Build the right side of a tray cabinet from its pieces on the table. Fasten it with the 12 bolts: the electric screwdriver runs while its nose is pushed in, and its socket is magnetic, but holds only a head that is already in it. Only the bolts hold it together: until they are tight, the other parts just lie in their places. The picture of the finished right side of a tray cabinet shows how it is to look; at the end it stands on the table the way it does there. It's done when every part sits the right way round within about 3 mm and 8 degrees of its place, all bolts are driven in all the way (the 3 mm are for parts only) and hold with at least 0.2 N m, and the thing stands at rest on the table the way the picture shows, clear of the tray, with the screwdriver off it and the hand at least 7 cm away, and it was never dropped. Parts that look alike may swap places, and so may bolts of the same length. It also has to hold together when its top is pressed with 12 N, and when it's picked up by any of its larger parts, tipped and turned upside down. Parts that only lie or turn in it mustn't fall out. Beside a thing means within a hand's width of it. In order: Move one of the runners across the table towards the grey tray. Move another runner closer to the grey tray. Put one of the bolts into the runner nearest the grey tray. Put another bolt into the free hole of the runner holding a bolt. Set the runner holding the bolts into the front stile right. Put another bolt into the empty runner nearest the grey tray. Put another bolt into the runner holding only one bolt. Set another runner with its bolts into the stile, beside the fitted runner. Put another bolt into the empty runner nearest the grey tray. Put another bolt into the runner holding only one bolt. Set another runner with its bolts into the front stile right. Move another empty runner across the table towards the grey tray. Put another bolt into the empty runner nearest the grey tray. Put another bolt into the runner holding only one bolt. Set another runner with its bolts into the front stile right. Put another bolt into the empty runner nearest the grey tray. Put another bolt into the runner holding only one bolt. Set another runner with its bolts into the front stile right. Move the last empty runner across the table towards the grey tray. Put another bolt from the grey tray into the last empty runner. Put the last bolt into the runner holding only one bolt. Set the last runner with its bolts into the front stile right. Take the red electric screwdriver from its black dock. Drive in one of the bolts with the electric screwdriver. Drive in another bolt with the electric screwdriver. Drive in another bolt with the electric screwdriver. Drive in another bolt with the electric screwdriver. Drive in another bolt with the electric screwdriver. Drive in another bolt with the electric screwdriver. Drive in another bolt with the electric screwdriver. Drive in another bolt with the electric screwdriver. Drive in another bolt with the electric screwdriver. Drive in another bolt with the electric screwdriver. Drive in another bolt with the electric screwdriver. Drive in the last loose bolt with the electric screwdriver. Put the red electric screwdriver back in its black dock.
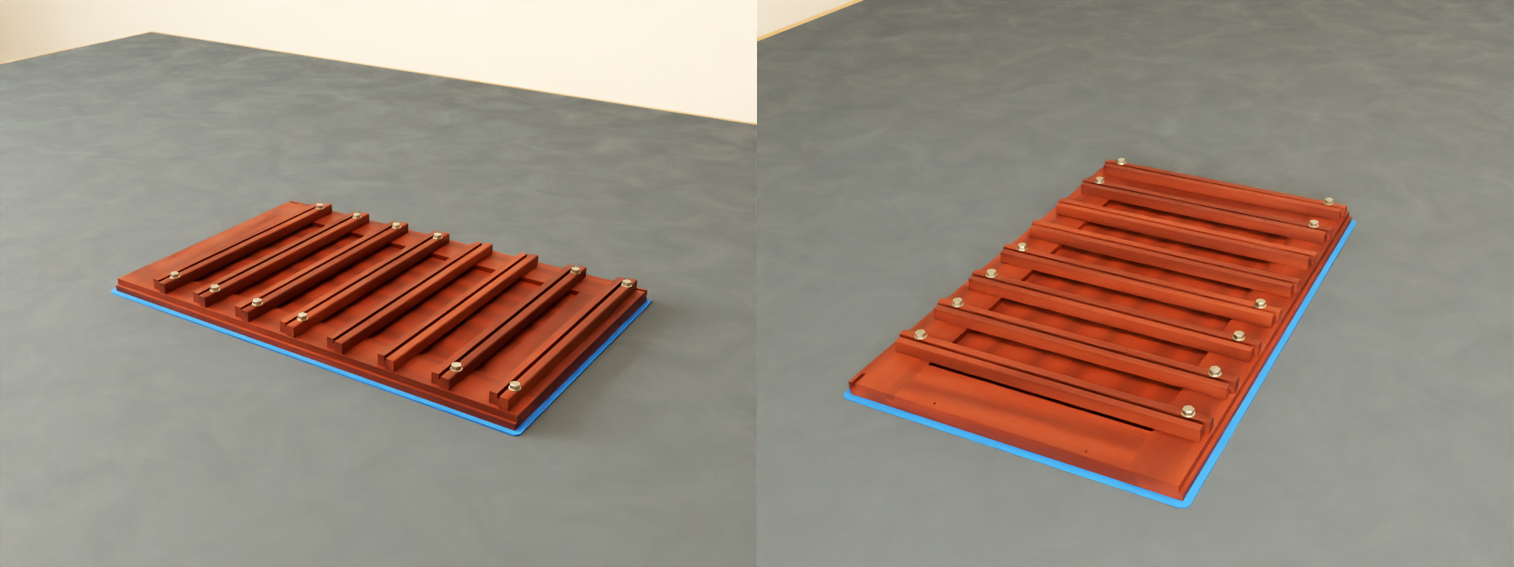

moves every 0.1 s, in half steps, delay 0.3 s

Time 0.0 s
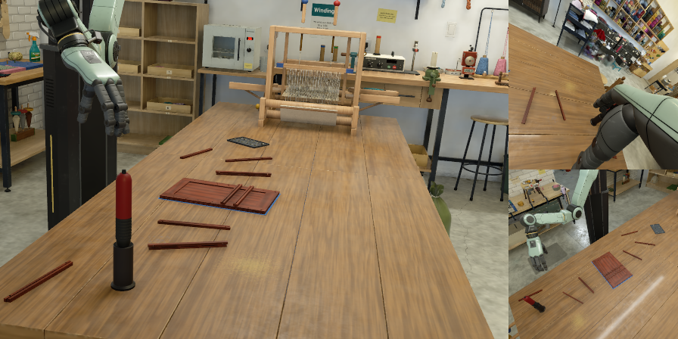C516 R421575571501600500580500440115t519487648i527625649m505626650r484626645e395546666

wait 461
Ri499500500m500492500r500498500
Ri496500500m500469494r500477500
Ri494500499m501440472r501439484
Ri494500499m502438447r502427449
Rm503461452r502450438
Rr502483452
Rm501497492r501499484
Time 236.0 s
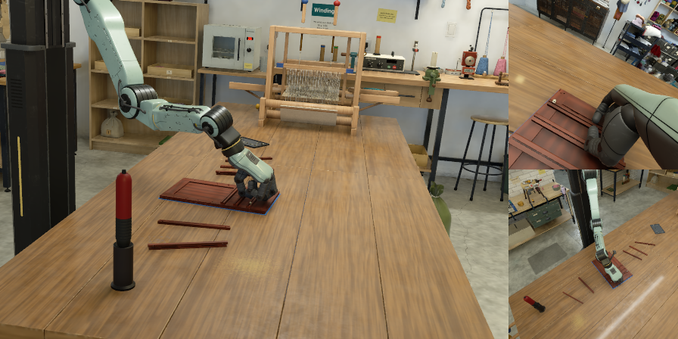C516 R511643651498598520597507476000t522543628i524570630m508553580r487550572e417586700

Rt499500500i500499500
Rt500499500i500501500
hold
Rt501498500i500502500m500500501r500500501
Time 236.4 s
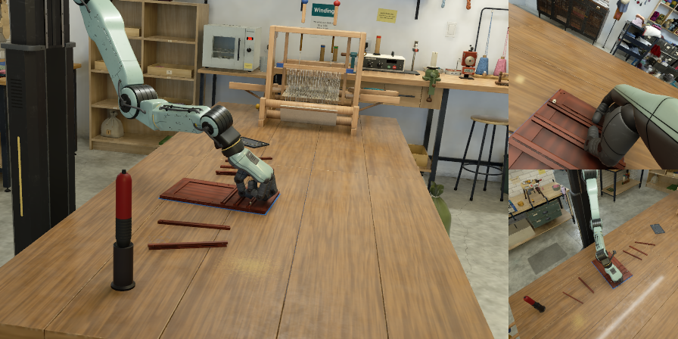C516 R511643651498598520597507476000t522543628i524570630m508553580r487550572e417586700

Rt500498500m500499505r500499504
Rm500500507r500499506
Rm499500507r500499506
Rm499500505
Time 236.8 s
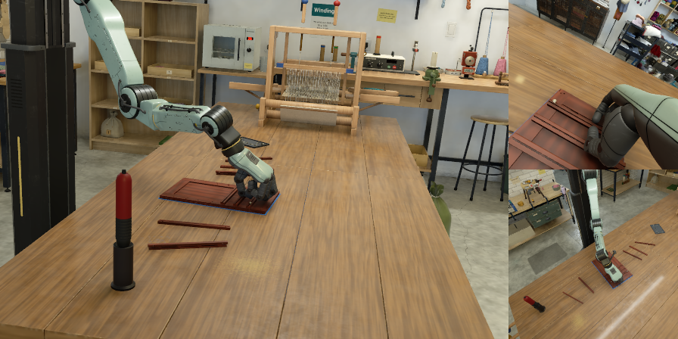C516 R511643651498598520597507476001t523542629i524571630m508553580r487550572e417586700

Ri500501500r500500502
Rr500500501
hold
hold
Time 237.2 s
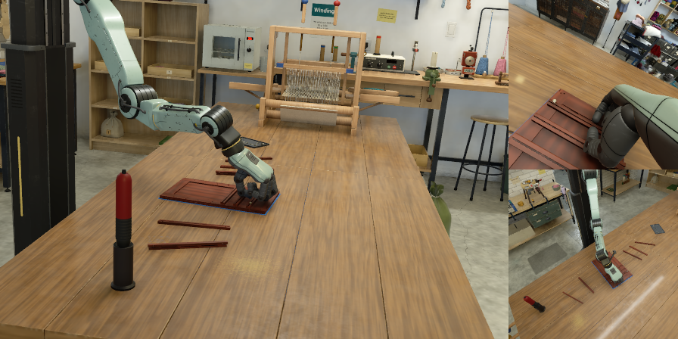C516 R511643651498598520597507476002t522541628i524572630m508552588r487549578e417586700

hold
hold
hold
hold
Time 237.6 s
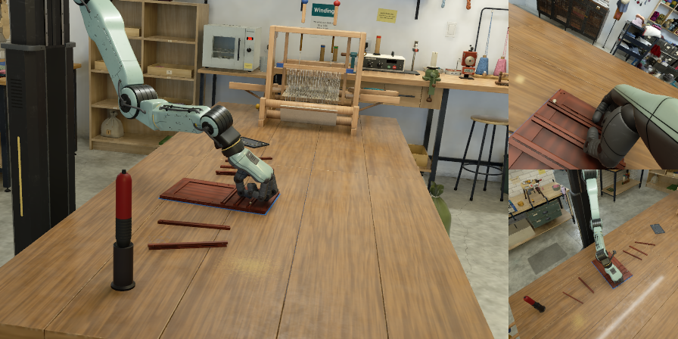C516 R511643651498598520597507476003t522540628i524573630m508552589r487549579e417586700

hold
hold
hold
hold
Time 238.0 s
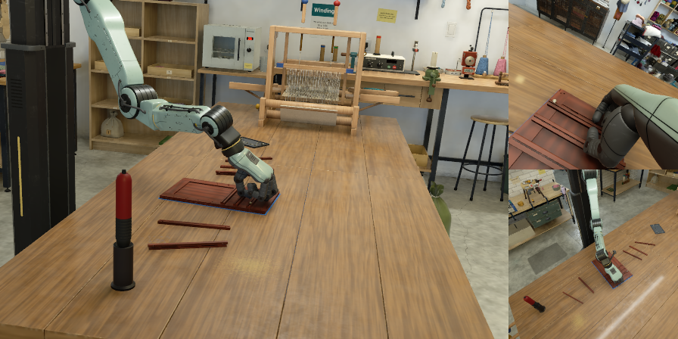C516 R511643651498598520597507476003t522540628i524573630m508552589r487549579e417586700

hold
hold
hold
hold
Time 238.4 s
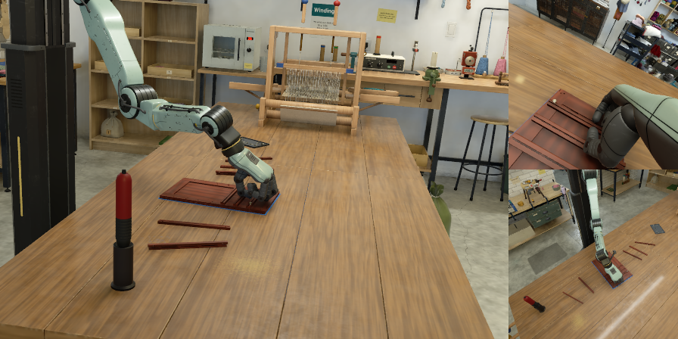C516 R511643651498598520597507476003t522540628i524573630m508552589r487549579e417586700

hold
hold
hold
hold
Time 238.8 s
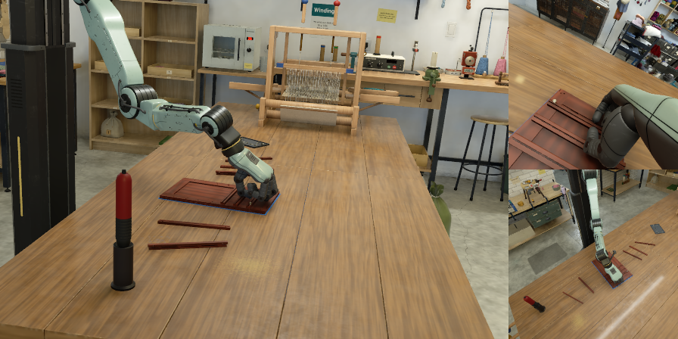C516 R511643651498598520597507476003t522540628i524573630m508552589r487549579e417586700

hold
hold
hold
hold
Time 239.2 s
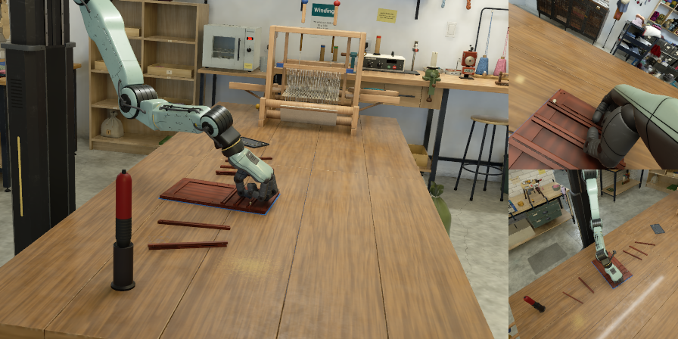C516 R511643651498598520597507476003t522540628i524573630m508552589r487549579e417586700

hold
hold
hold
hold
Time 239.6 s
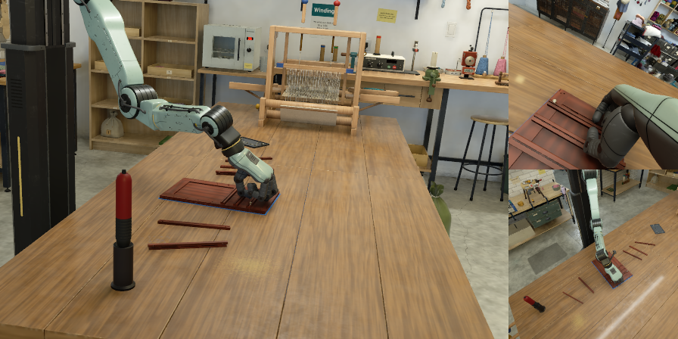C516 R511643651498598520597507476003t522540628i524573630m508552589r487549579e417586700

hold
hold
hold
hold
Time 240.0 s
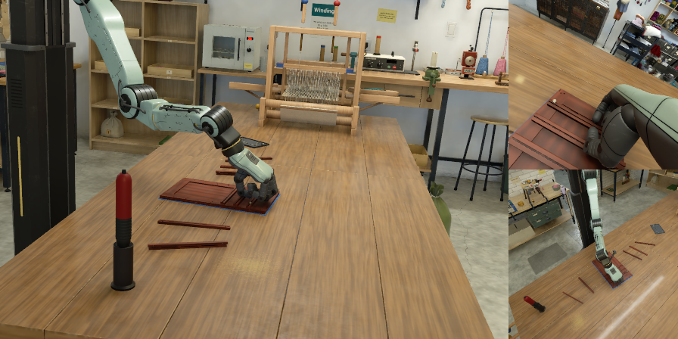C516 R511643651498598520597507476003t522540628i524573630m508552589r487549579e417586700

hold
hold
hold
hold
